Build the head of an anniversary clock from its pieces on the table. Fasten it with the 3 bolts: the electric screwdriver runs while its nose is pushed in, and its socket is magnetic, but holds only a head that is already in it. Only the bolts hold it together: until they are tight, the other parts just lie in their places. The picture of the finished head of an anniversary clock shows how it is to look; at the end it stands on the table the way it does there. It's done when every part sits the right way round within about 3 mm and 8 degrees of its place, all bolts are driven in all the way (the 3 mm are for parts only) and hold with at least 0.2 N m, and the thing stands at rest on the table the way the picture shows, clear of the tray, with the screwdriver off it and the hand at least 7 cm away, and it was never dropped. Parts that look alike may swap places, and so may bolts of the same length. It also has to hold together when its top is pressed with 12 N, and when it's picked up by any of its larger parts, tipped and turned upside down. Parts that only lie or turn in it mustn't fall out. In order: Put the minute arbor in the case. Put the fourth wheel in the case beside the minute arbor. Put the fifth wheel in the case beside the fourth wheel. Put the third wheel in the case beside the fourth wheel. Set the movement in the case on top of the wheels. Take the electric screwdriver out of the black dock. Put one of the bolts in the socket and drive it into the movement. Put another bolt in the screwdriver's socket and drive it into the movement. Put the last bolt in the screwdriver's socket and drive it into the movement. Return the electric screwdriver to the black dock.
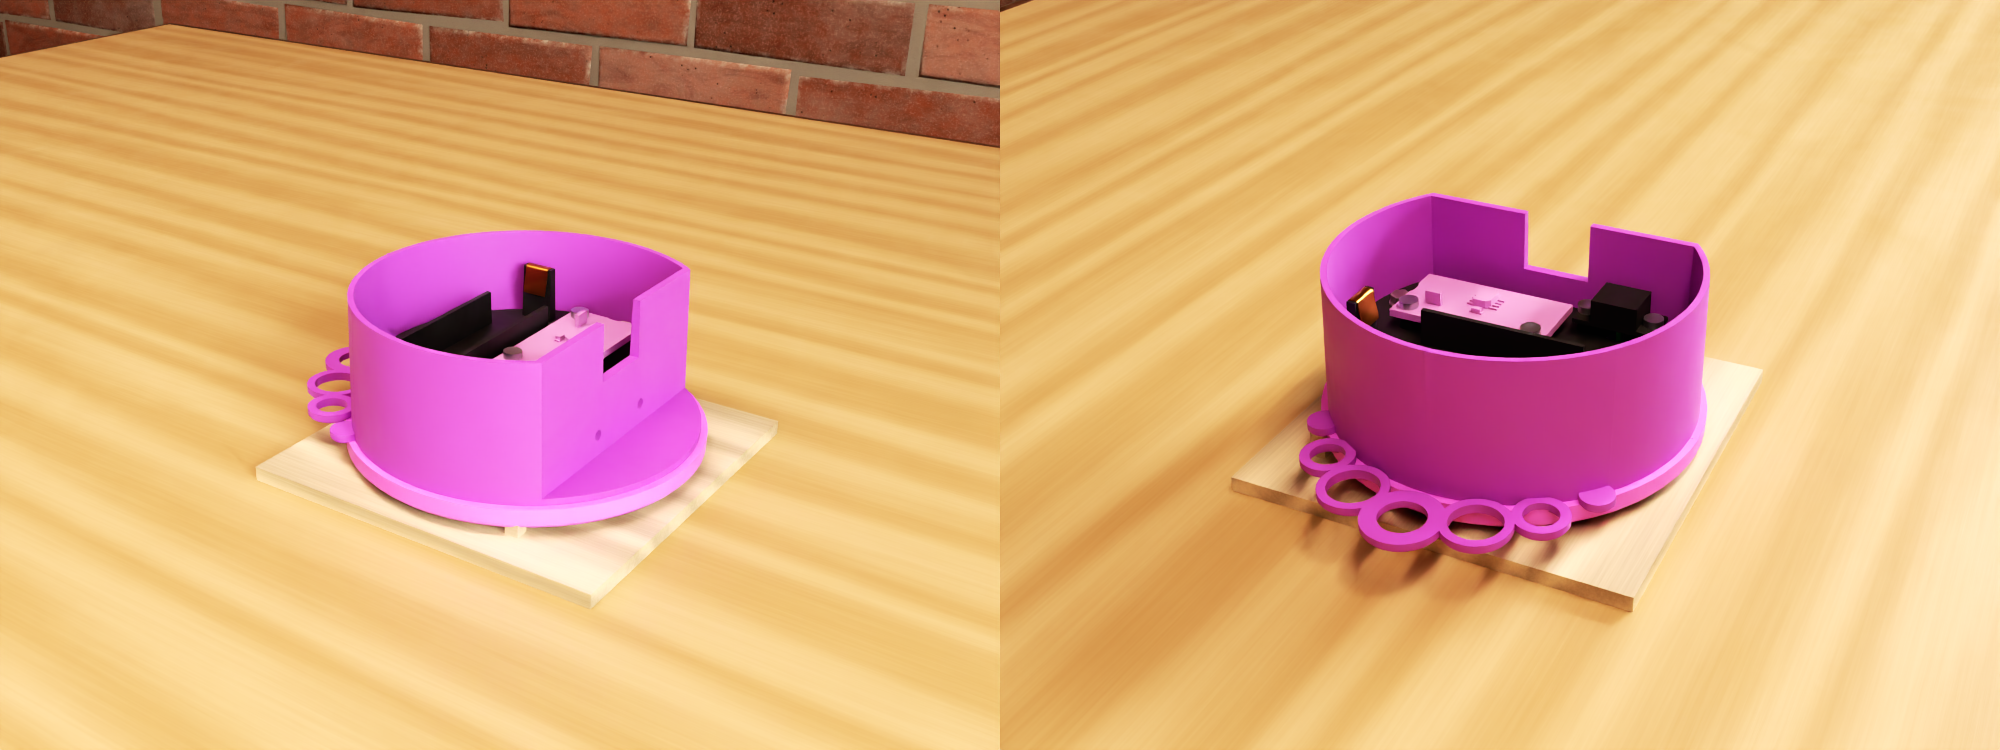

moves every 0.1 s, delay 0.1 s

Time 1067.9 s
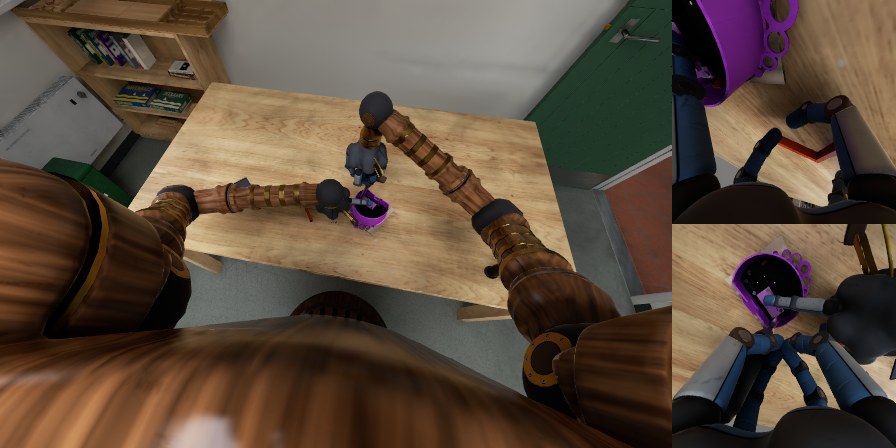C564 R523663371498600500411498545005t500487675i504500670m497512673r490499673e603627312 L498695365504591542500542409016t500518663i643500660m500482663r354500657e392630325

Li499503500
Li499503499
hold
Li495502502
L500501499501500504500i498502501
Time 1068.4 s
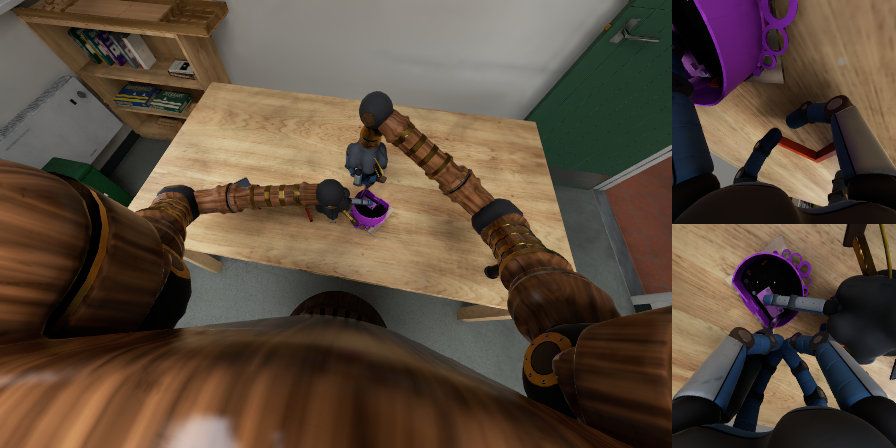C564 R523663370498600500411498545005t500487675i504500670m497512673r490499673e603627311 L497695365502591542500542409016t500518663i647500656m500482663r354500657e393630326

Li500502499
Li500502499
hold
Li500502500
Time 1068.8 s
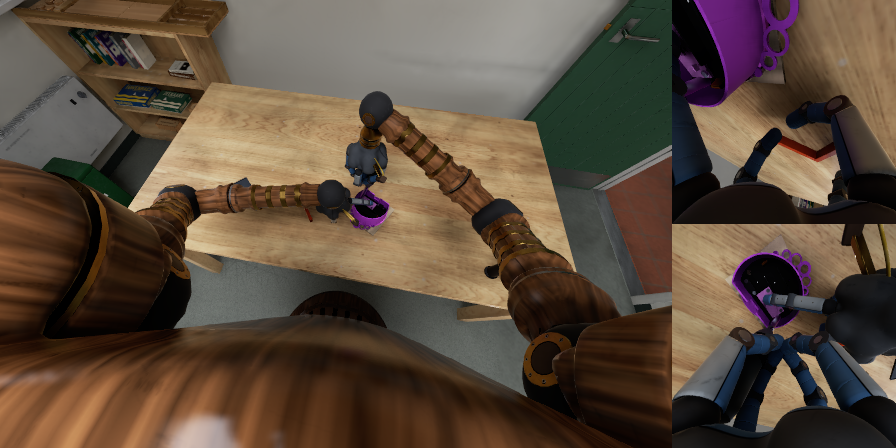C564 R523663370498600500411498545005t500487675i504500670m497512673r490499673e603627312 L498695365502590543500543409016t500518663i646500657m500482663r354500657e393630326

hold
hold
Li498502502
hold
hold
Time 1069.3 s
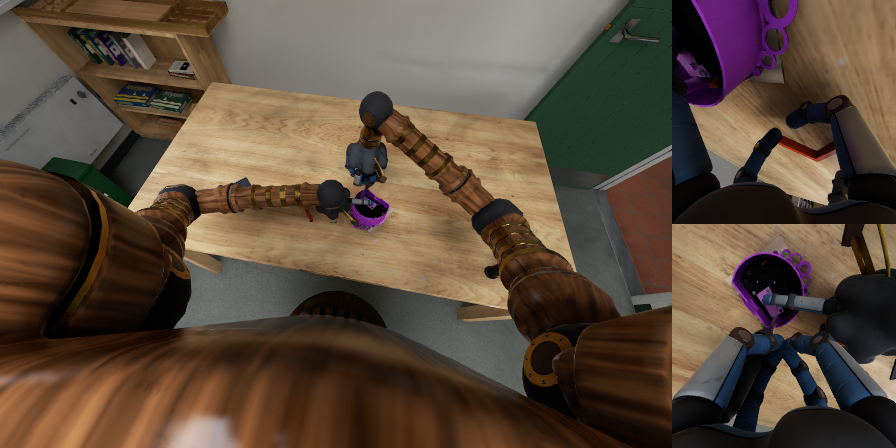C564 R523663370498600500411498545005t500487675i504500670m497512673r490499673e603627312 L497695365502590543500543409016t500518663i648500655m500482663r354500657e393630326

Li496503504
hold
Li495503505
Li493502507
Li492502507
L500502499i491502508
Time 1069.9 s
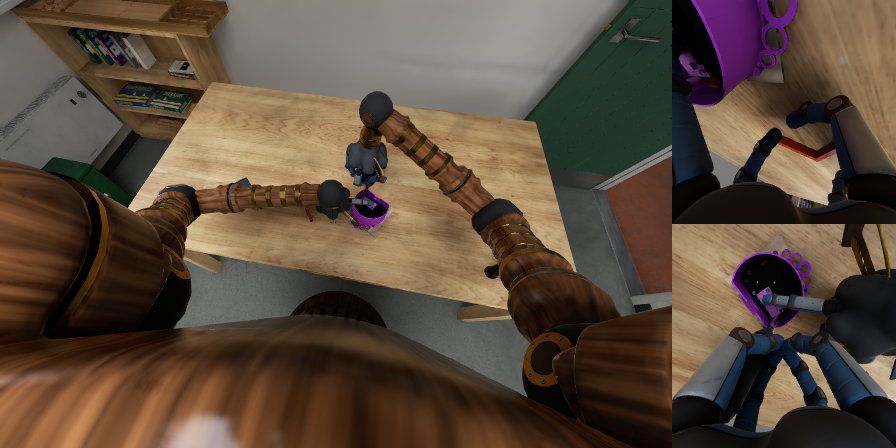C564 R523663370498600500411498545005t500487675i504500670m497512673r490499673e603627312 L497695365502590543500543410016t500518663i648500656m500482663r354500657e393630326

Li492502507
Li491503507
Li491503508
hold
